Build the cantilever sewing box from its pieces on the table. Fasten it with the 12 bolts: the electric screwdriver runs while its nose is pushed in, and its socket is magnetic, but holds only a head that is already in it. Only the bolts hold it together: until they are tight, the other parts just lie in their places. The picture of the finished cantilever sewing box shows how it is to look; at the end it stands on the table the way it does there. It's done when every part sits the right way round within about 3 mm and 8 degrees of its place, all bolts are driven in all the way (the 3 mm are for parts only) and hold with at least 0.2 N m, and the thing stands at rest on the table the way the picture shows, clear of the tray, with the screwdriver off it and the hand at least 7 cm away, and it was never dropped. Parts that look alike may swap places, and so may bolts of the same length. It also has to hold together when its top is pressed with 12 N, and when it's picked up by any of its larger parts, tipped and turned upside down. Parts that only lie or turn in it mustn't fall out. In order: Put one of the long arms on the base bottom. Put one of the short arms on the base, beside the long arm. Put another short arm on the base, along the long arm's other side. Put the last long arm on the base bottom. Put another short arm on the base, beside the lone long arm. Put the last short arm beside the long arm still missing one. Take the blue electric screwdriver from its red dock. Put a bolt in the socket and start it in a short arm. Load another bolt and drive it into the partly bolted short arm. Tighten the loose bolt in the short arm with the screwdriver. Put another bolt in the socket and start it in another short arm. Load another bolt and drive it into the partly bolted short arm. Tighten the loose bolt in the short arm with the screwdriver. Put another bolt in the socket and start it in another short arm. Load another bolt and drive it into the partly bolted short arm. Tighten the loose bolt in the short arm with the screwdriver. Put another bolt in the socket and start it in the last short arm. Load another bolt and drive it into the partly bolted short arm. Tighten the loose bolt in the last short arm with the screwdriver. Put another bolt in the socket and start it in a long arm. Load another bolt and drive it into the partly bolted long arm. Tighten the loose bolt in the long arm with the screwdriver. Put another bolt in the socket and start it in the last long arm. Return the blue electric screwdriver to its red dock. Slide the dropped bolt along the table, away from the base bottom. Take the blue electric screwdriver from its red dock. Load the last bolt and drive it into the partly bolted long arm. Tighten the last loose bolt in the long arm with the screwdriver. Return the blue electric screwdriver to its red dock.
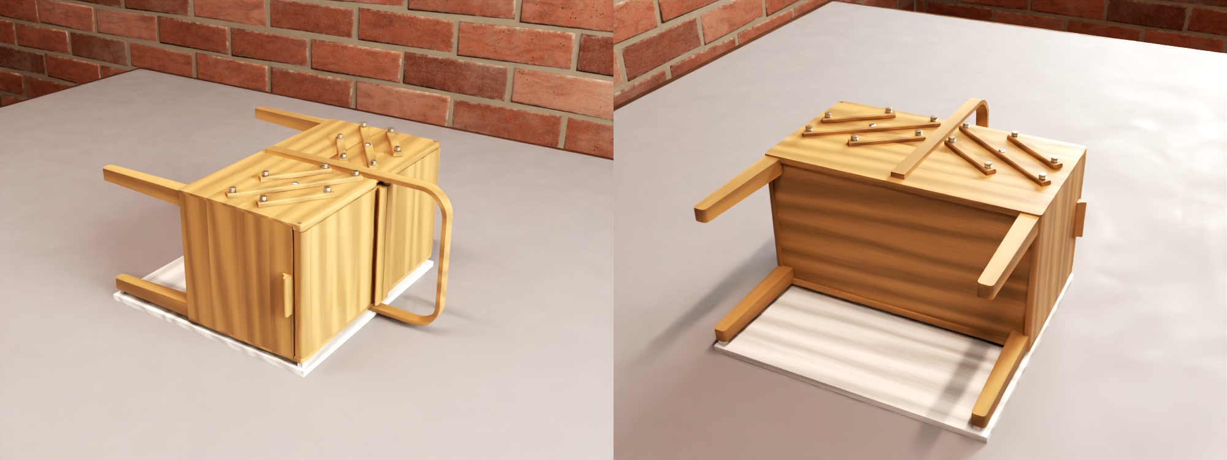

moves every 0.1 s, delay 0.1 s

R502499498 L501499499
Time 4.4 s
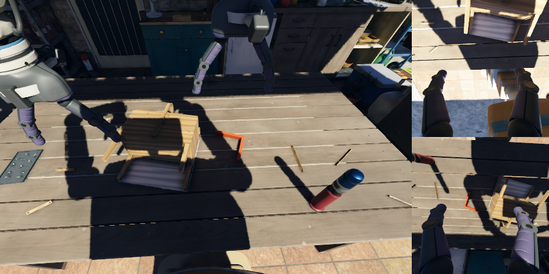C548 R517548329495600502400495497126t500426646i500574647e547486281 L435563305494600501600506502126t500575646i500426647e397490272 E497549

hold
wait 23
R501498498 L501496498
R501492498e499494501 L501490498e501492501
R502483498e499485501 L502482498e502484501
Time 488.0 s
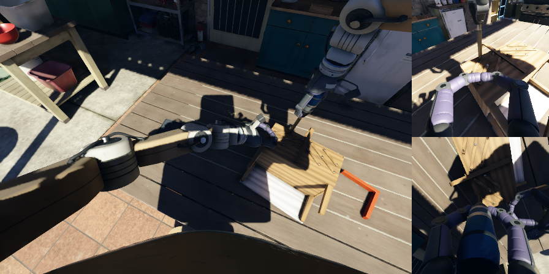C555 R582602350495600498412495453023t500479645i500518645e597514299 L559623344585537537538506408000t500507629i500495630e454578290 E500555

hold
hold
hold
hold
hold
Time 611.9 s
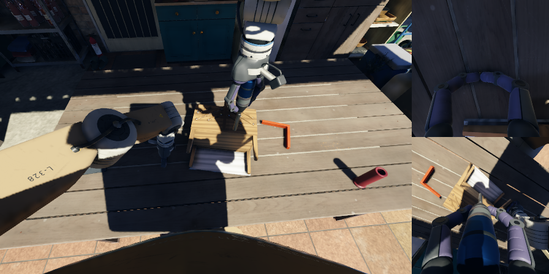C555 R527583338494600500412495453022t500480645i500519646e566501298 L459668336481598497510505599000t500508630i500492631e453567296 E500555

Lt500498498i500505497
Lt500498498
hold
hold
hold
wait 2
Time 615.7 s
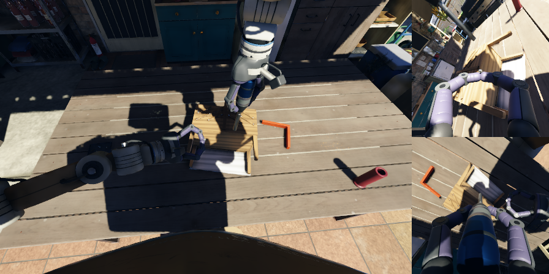C555 R527583338494600500412495453022t500480645i500519646e566501298 L500614334583524551525565429000t500507630i500494630e394588269 E500555

L525492495480493473500e523519490
L525493494480495474500
L526495497482497476500
L529498501484498479500i500503499
L529501505488499485500
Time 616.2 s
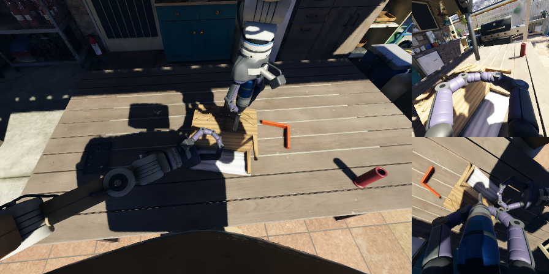C555 R527583338494600500412495453022t500480645i500519646e566501298 L515613333584503554553514416000t500507630i500494630e410599263 E500555

L527504508493499491500
L522504509497499496500
L518504508t500497498
L511502505
L505501501500500500500
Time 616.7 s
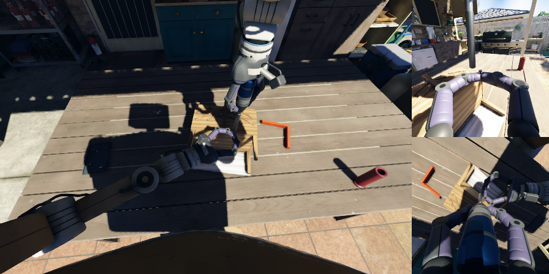C555 R527583338494600500412495453022t500480645i500519646e566501298 L525616337584499554554503416000t500507630i500494630e421601265 E500555

hold
hold
hold
hold
hold
L500498499
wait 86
Li500503499
hold
hold
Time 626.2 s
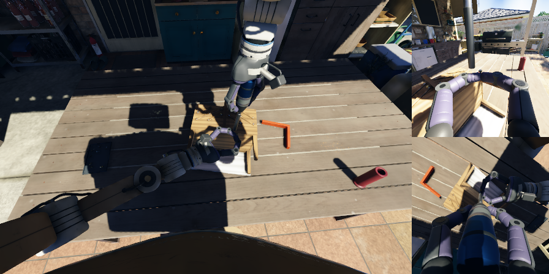C555 R527583338494600500412495453022t500480645i500519646e566501298 L526616337584499554554503416000t500507630i500494630e423601265 E500555

hold
hold
hold
hold
Lt500496497
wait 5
B500500501
B500499508
B500498522
B500497539
B500495553
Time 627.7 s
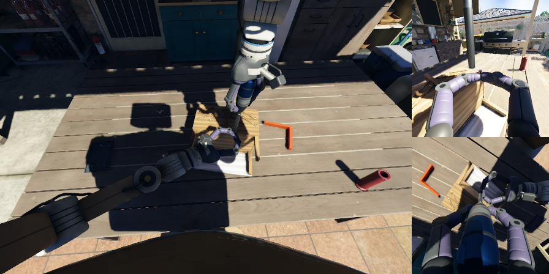C555 R527583338494600500412495453022t500480645i500519646e566501298 L526616337584499554554503416000t500507630i500494630e423601265 E500555

B500494563
B500494570
B500494571
B499494569
B499494565
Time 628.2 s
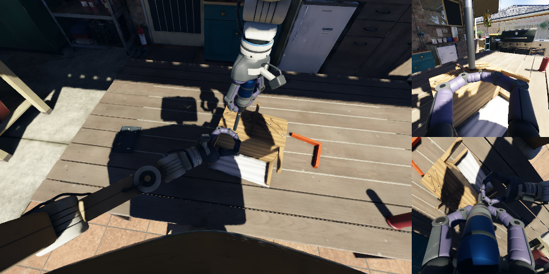C555 R527583338494600500412495453022t500480645i500519646e564501300 L526616337584499554554503416000t500507630i500494630e422601263 E500555

B500495553
B500496540
B500498525
hold
hold
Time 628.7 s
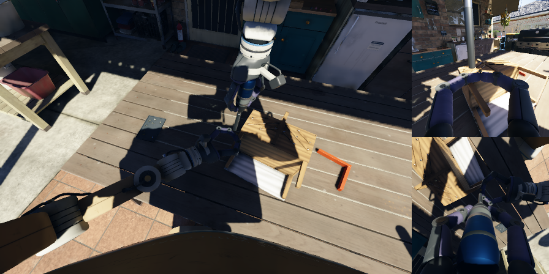C555 R527583338494600500412495453022t500480645i500519646e566501298 L526616337584499554554503416000t500507630i500494630e423601265 E500555

hold
hold
hold
hold
hold
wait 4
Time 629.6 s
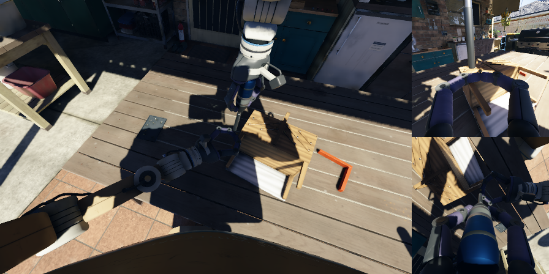C555 R527583338494600500412495453022t500480645i500519646e566501298 L526616337584499554554503416000t500507630i500494630e423601265 E500555

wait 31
L499498501t500494496i500507497
L497498503t500493495i500509496
L496498505t500492494
L496498505i500509495
L498497504
L499496502t500495497i500506497
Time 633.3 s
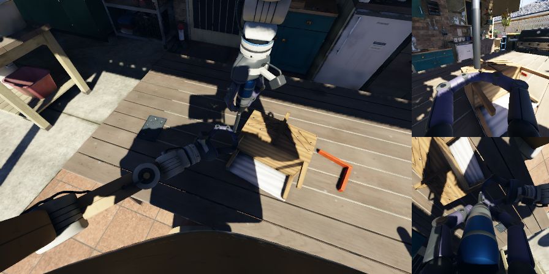C555 R527583338494600500412495453022t500480645i500519646e566501298 L524616339584499554554503416000t500506629i500495631e422601266 E500555

L500495500i500508495
L500496500i500509495
L500497499t500494497i500509494
Li500510494
hold
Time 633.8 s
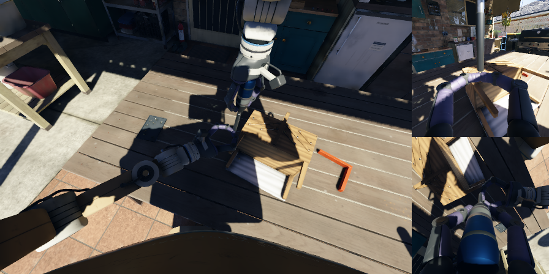C555 R527583338494600500412495453022t500480645i500519646e566501298 L524614340584499554554503416000t500505629i500496630e422600267 E500555

Lt500494496
Li500511493
hold
hold
hold
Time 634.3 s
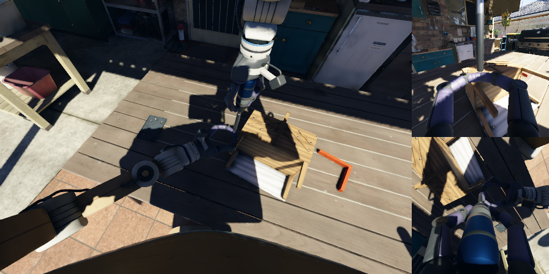C555 R527583338494600500412495453022t500480645i500519646e566501298 L524614340584499554554503416000t500505629i500496630e422600267 E500555

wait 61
L497499498
L490500494
L481501489
L471503484499500502500
L462503484498500505500
L455503488497500510500
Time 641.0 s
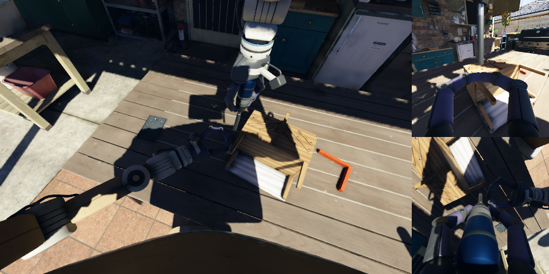C555 R527583338494600500412495453022t500480645i500519646e566501298 L517615336584500554554503416000t500505629i500496630e415601263 E500555

L452501493496501514500t500495497i500509495e453479500
L451499496494501516500t500494496i500510493
L451498498493501518500t500495497i500508495
L451497500493501519500t500494496i500510493
L451497500493502519500t500495497i500509494
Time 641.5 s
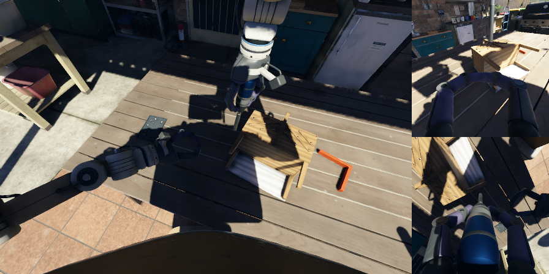C555 R527583338494600500412495453022t500480645i500519646e566501298 L489617332580529553552510415000t500505629i500496630e387586262 E500555

L454499499493502519500t500498498i500504496
L454499499493502519500t500503500i500497499e475462513
L453498499493502519500t500505501i500495500
L451498500492502519500t500505501i500495501
L452499501492503519500
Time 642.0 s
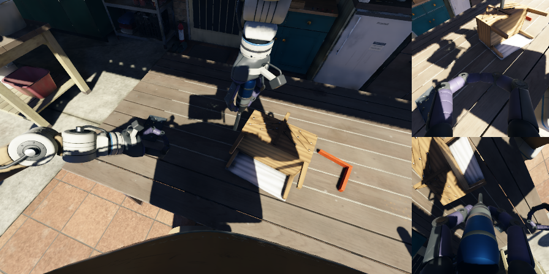C555 R527583338494600500412495453022t500480645i500519646e566501298 L464617332567559545545516412000t500509630i500493630e375568266 E500555

L452499502491503519500t500502500i500498500
L453498501491503519500
L453498500491503519500i500499500
L452498499491503519500
L452498498491503519500i500499500e503478516
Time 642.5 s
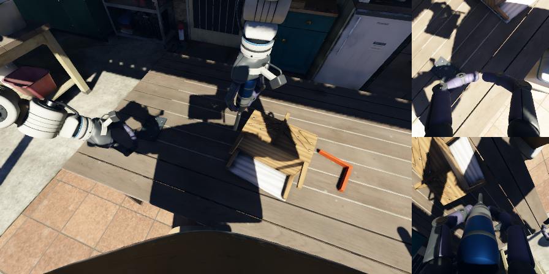C555 R527583338494600500412495453022t500480645i500519646e567501298 L440617333548581534537516408005t500511630i500490630e372558270 E500555

L453497499491503519500e504473518
L454496500491503519500e507470520
L456497500491503519500e509471521
L458498500491503518500t500501500i500499500e511474521
L459499500491503517500e513477520
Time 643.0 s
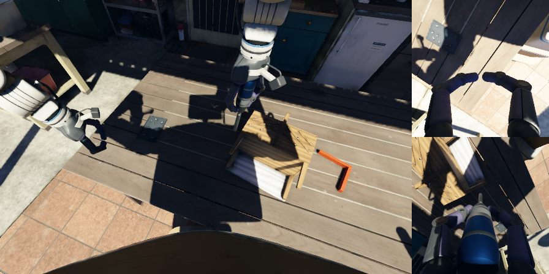C555 R527583338494600500412495453022t500480645i500519646e567501298 L415618332521596518527512404006t500511630i500489630e374545277 E500555

L465498501493503514500
L474498501495502511500
L484499499497501507500
L493498499498500504500
hold
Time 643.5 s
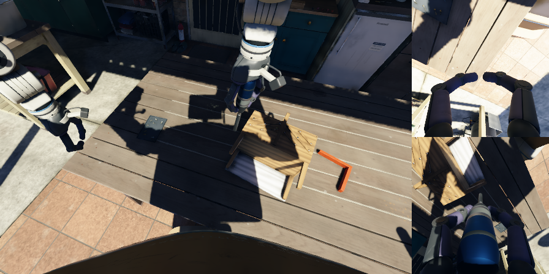C555 R527583338494600500412495453022t500480645i500519646e567501298 L398618332501600506521506402007t500512630i500488630e377537283 E500555

L501498499500500501500
hold
B500500499
B500502490
B501506475
